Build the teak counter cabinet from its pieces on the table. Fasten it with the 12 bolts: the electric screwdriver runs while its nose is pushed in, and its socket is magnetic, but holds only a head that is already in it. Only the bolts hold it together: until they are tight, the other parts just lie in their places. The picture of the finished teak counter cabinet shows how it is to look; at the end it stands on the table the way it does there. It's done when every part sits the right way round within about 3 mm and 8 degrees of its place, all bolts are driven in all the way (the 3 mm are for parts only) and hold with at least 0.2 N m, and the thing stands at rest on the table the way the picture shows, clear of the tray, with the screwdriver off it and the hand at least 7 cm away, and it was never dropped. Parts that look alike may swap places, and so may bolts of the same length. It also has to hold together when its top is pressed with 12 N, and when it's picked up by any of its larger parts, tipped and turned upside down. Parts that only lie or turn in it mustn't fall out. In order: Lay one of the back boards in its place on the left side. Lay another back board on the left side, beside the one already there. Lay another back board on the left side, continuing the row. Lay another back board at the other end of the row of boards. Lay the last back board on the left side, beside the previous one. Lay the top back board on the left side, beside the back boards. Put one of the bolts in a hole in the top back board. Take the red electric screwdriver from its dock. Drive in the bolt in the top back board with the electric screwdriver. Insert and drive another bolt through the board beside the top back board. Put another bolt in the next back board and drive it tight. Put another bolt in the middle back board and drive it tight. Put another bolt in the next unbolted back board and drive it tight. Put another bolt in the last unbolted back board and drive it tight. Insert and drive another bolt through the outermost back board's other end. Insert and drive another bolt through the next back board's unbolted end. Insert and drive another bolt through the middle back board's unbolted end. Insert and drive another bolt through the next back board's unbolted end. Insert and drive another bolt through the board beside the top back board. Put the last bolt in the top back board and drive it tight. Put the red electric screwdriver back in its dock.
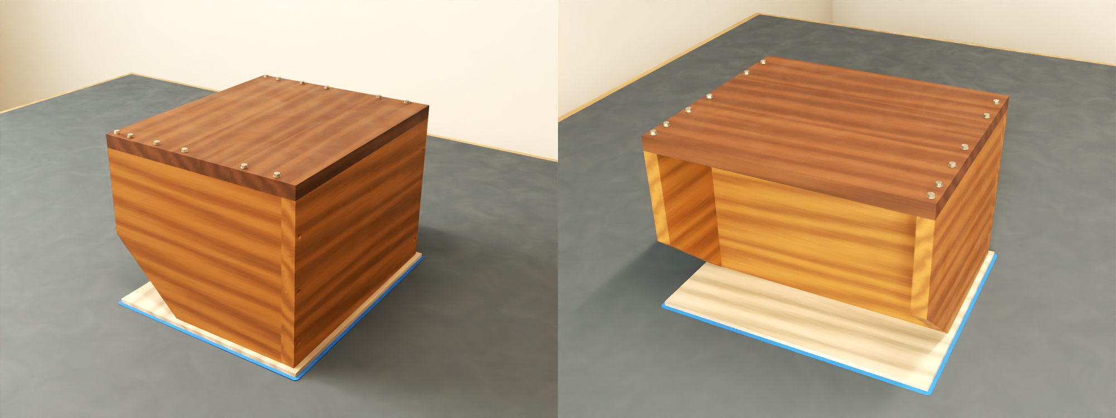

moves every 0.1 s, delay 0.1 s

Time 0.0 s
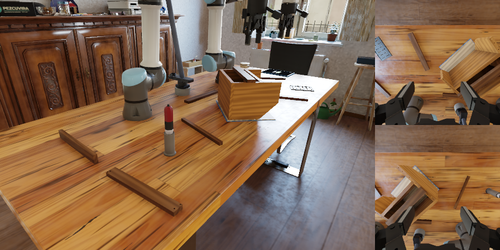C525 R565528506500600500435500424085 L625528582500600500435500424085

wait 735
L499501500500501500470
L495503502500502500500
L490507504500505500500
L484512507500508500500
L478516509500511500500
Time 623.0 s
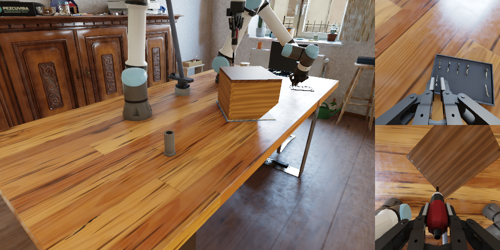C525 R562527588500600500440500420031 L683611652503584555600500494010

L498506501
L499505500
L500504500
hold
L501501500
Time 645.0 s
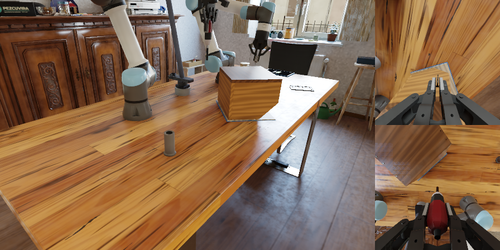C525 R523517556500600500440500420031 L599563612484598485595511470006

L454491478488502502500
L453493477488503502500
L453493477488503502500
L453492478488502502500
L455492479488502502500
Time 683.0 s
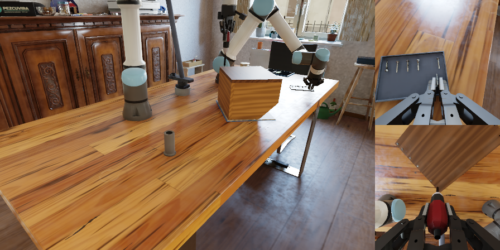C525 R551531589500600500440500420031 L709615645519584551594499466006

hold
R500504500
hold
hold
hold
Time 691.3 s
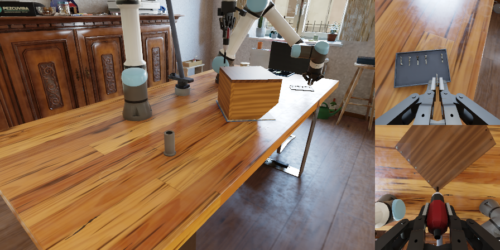C525 R550526584500600501439500420031 L703605640518586547594498466006

R491491459 L470472473492500502500
R491494453 L468472472492500503500
R491495450 L467472470492500503500
R491495451 L468474469492500503500
R490496451 L468473469492499503500
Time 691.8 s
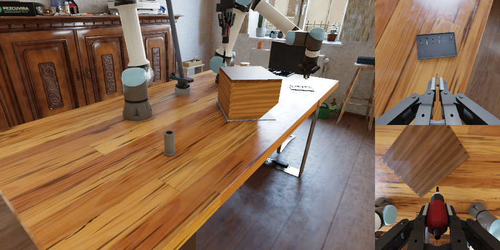C525 R545522561500600501439501420031 L687590626516592535594497466006

R489497450 L468473470492499503500
R488497450 L468473471492500503500
R488497449 L468472471492500503500
R488496450 L469472471491499503500
R488496449 L469472471491500503500
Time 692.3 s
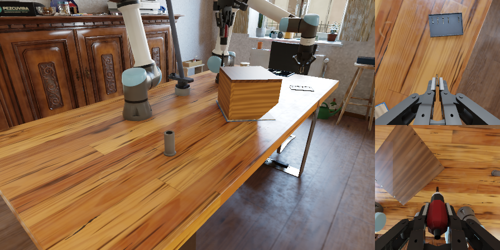C525 R540521536500600501439501420031 L671577611512597523594496467006

R489495450499499500500 L469474472492500503500
R489495449 L469473471492500503500
R489496449 L469474471492500503500
R489497450 L468475470492500503500
R490497455 L467479469492499503500
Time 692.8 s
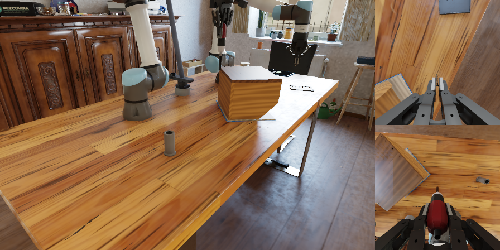C525 R533519506500600501440501420031 L652561594508599506595495468006

R491496461 L465482468492499503500
R493497471 L464488468492500503500
R496498481 L462492468491500502500
R498499488 L461496468491500502500
L460498468491500503500
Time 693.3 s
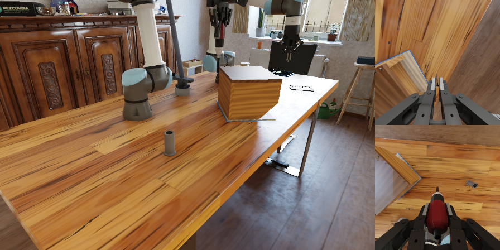C525 R529518490500600500440500420031 L632553577504600492595494469006

L460501468492500503500
L459501466492500503500
L459501466492500503500
L460501467491500503500
L461501468491500502500
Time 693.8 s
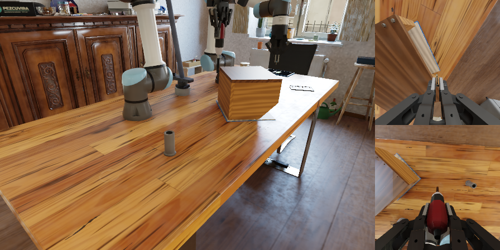C525 R529518489500600500440500420031 L613553561500598479595494470006

L460501467491500502500
L459500467491500503500
L459500468491500503500
L458500470491500503500
L458501471492500503500
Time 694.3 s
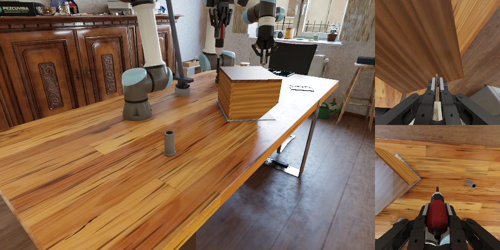C525 R529518489500600500440500420031 L591553544496594465596494471006

L458500472491500502500
L457500472491500502500
L458500474492500503500
L461503476493500503500
L467505479493500502500
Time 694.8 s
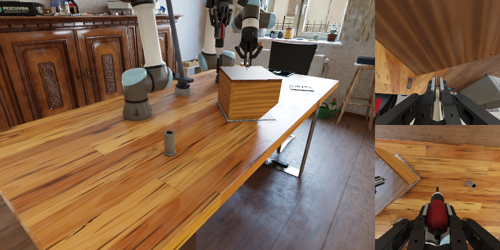C525 R529518489500600500440500420031 L566553528491587451596494473006

L474509483494500502500
L482512488
L490513493497500501500
L495510497
L498508499
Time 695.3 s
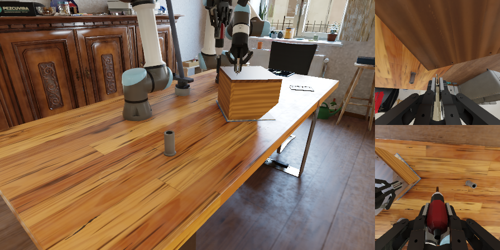C525 R529518489500600500440500420031 L556557522490583445596494473006

L499505500
hold
hold
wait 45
L501501500
L502502502500499501500
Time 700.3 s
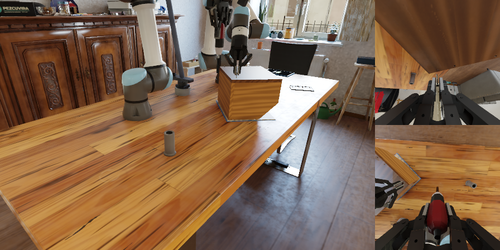C525 R529518489500600500440500420031 L555560521489583445596494473006

L503503504500498501500
L503502504
L502503504
hold
L500502501
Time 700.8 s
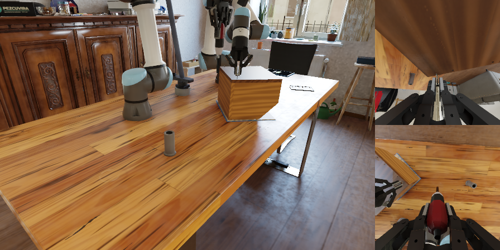C525 R529518489500600500440500420031 L556561523490582444597495475006

L499502500
hold
L500500500
L500500500
hold
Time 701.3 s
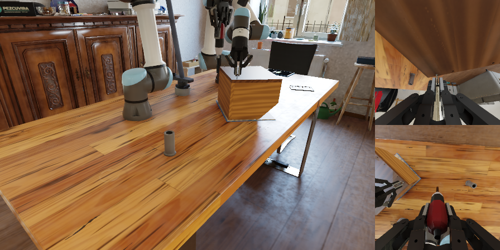C525 R529518489500600500440500420031 L556561523490583444597495475006

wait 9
L499502499501500501500
L499503499
L499504499
L499504498
hold
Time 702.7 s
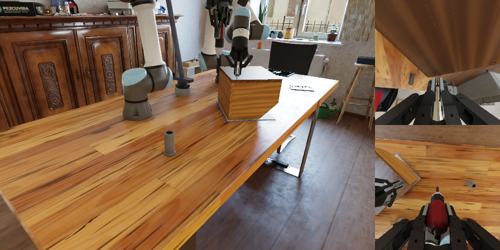C525 R529518489500600500440500420031 L556562523489583445597496475006

L500502498
hold
L500503499497500501500
L500503500492499502500
L500503500489499502500
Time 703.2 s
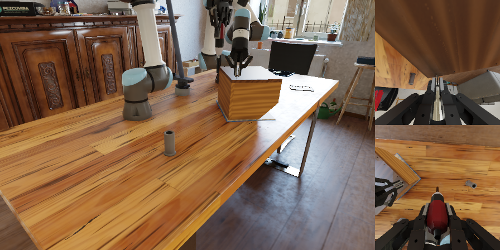C525 R529518489500600500440500420031 L556562523488581443597496475006

L500503501487500502500
L501502501486501503500
L501502502485500503500
L500501502487500503500
L500502501493500501500
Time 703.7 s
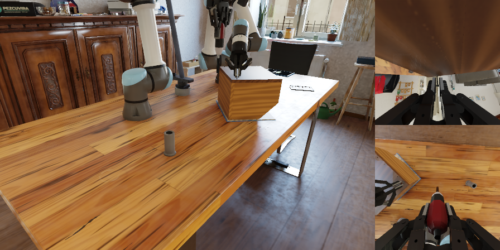C525 R529518489500600500440500420031 L556563524486566427597495476006

hold
hold
hold
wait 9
L501500500500500500514
L501500500500500500507
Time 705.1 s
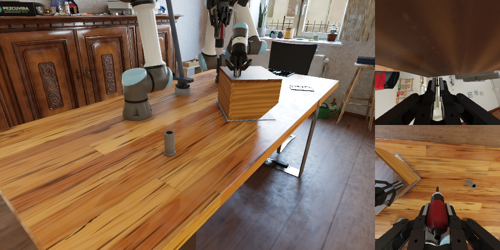C525 R529518489500600500440500420031 L556563524485562423597494477006

hold
hold
hold
hold
hold
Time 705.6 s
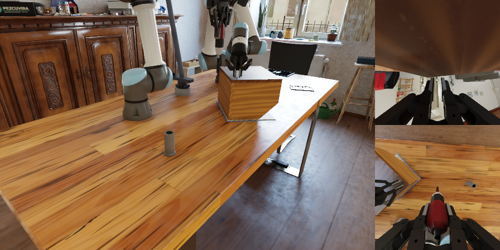C525 R529518489500600500440500420031 L556563524485562423597494477013

hold
hold
hold
hold
hold
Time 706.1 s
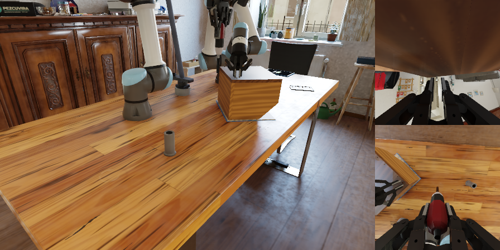C525 R529518489500600500440500420031 L556563524485562423597494477013

hold
hold
hold
hold
hold
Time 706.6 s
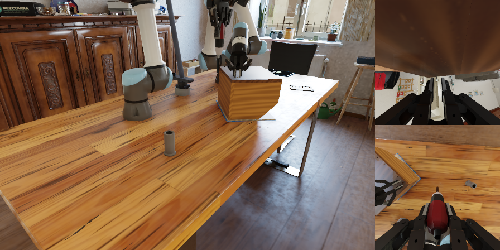C525 R529518489500600500440500420031 L556563524485562423597494477013

hold
hold
hold
hold
hold
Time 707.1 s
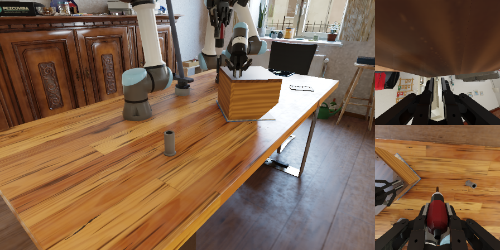C525 R529518489500600500440500420031 L556563524485562423597494477013

hold
hold
hold
hold
hold
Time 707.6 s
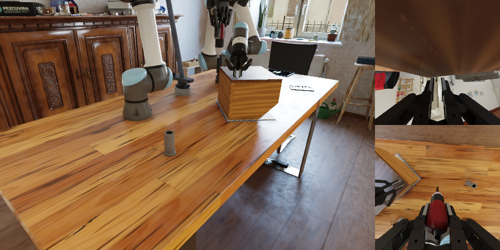C525 R529518489500600500440500420031 L556563524485562423597494477013

hold
hold
hold
hold
hold
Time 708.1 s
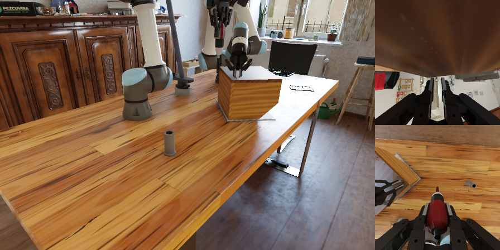C525 R529518489500600500440500420031 L556563524485562423597494477013

hold
hold
hold
hold
hold
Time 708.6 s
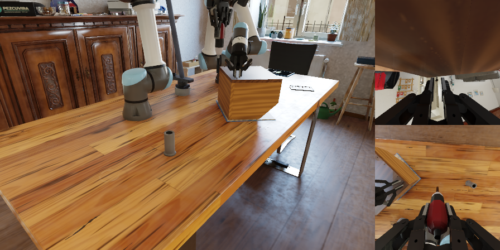C525 R529518489500600500440500420031 L556563524485562423597494477013

hold
hold
hold
hold
hold
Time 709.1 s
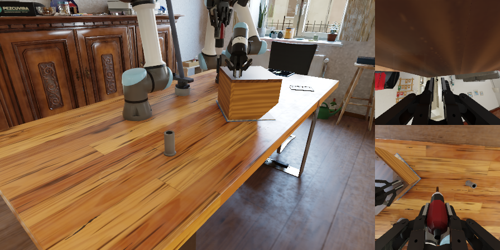C525 R529518489500600500440500420031 L556563524485562423597494477013

hold
hold
hold
hold
hold
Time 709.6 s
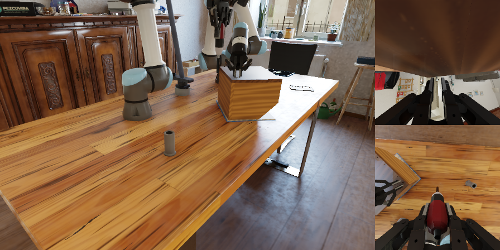C525 R529518489500600500440500420031 L556563524485562423597494477013

hold
hold
hold
hold
hold
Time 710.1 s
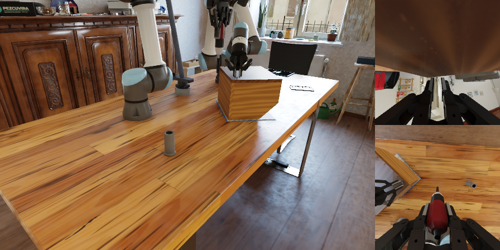C525 R529518489500600500440500420031 L556563524485562423597494477013

hold
hold
hold
hold
hold
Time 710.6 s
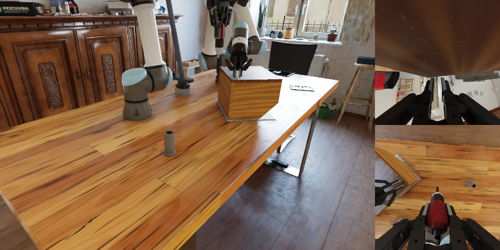C525 R529518489500600500440500420031 L556563524485562423597494477013

hold
hold
hold
hold
hold
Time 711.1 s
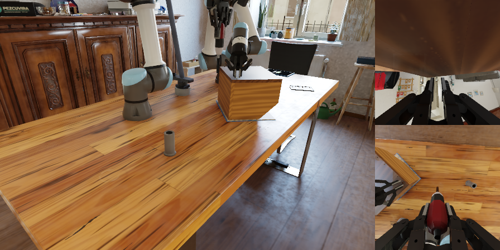C525 R529518489500600500440500420031 L556563524485562423597494477013

hold
hold
hold
hold
hold
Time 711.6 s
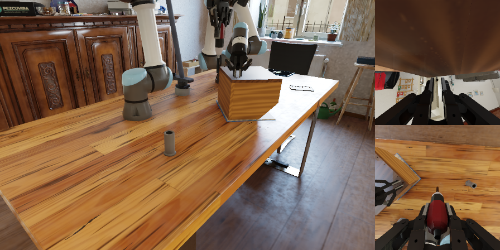C525 R529518489500600500440500420031 L556563524485562423597494477013

hold
hold
hold
hold
hold
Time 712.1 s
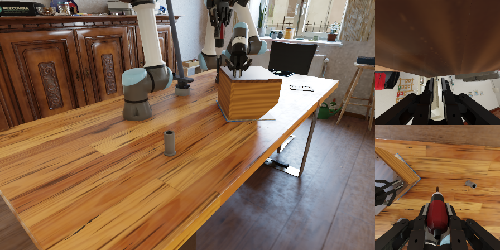C525 R529518489500600500440500420031 L556563524485562423597494477013

hold
hold
hold
hold
hold
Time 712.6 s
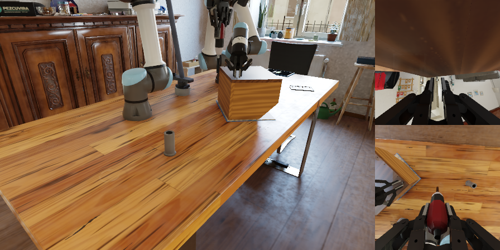C525 R529518489500600500440500420031 L556563524485562423597494477013

hold
hold
hold
hold
hold
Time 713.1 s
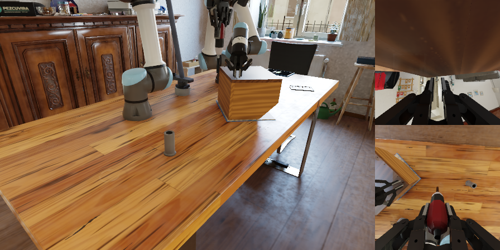C525 R529518489500600500440500420031 L556563524485562423597494477013

hold
hold
hold
hold
hold
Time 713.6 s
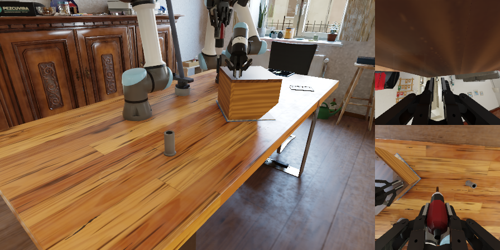C525 R529518489500600500440500420031 L556563524485562423597494477013

hold
hold
hold
hold
hold
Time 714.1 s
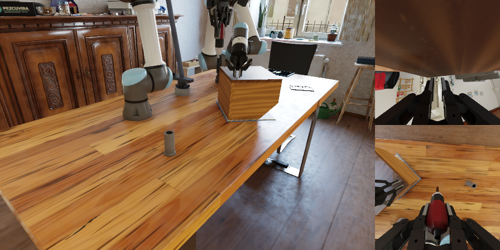C525 R529518489500600500440500420031 L556563524485562423597494477013

hold
hold
hold
hold
hold
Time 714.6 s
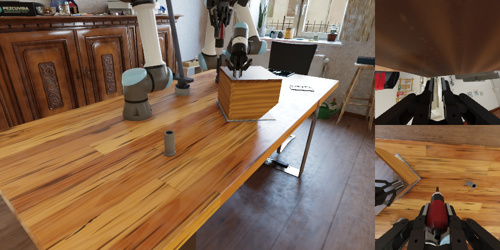C525 R529518489500600500440500420031 L556563524485562423597494477013

hold
hold
hold
hold
hold
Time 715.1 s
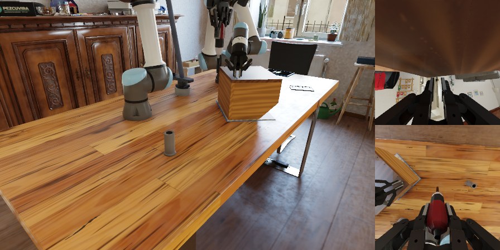C525 R529518489500600500440500420031 L556563524485562423597494477013

hold
hold
hold
hold
hold
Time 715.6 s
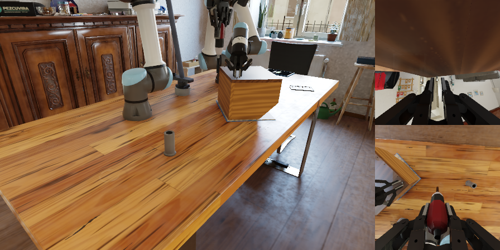C525 R529518489500600500440500420031 L556563524485562423597494477013

hold
hold
hold
hold
hold
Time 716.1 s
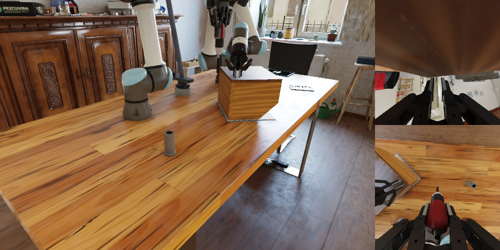C525 R529518489500600500440500420031 L556563524485562423597494477013

hold
hold
hold
hold
hold
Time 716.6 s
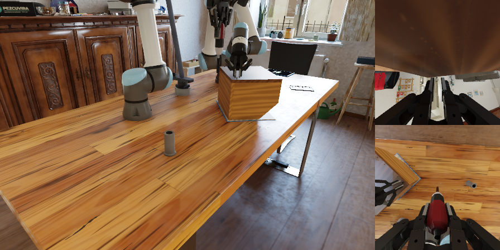C525 R529518489500600500440500420031 L556563524485562423597494477013

hold
hold
hold
hold
hold
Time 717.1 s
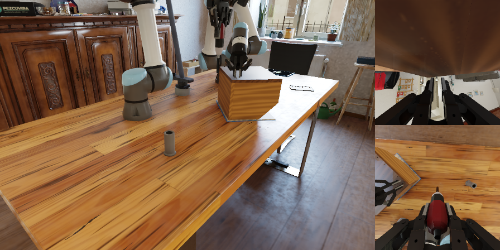C525 R529518489500600500440500420031 L556563524485562423597494477013

hold
hold
hold
hold
hold
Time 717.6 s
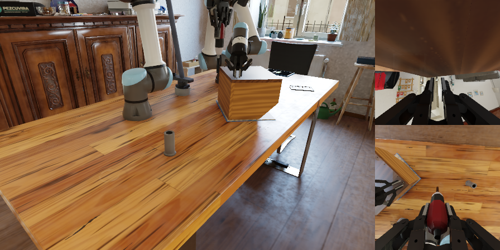C525 R529518489500600500440500420031 L556563524485562423597494477013

hold
hold
hold
hold
R501499501 L500499500
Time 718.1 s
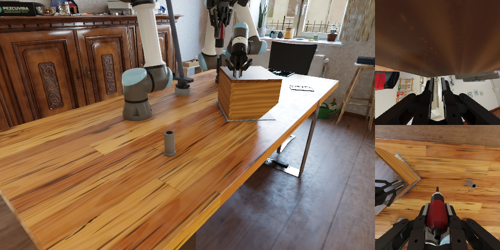C525 R529518489500600500440500420031 L556563524485562423597494477013

R504500504 L500496501
R509500509 L501493503
R514500514 L505492506500502498500
R518500519 L511492510500504496497
R523501525 L518492516499506493507
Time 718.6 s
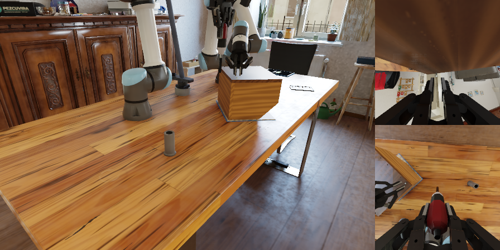C525 R532518493500600500440500420031 L557561526485562423597493476013

R528501531 L524493521499508491500
R531502535 L529495523500510488500
R531502535 L532498525500511486500
R528506532 L533500526500512486500
R526509528 L534501527500512486500
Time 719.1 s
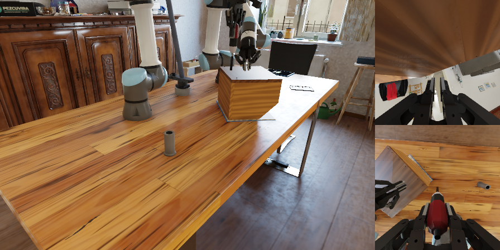C525 R547519509499600500440499420031 L571558537485563424589475461010

R521511523 L535501528500513486500
R516512517 L535502528500513486500
R510512510 L534501529500513486500
R505511505 L533500530500512485500
R501507502 L533500530500513485500
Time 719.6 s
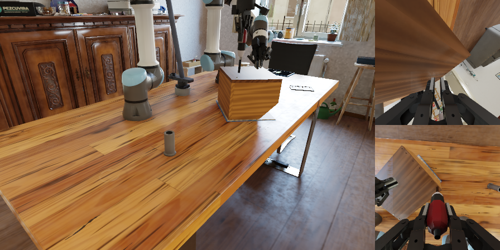C525 R557525520500600500440500420031 L589559552484566427568453443010

R500504500 L534500530500513486500
L533500530500513487500
L532500530500513486500
L534500530500513486500
L533500528500513487500
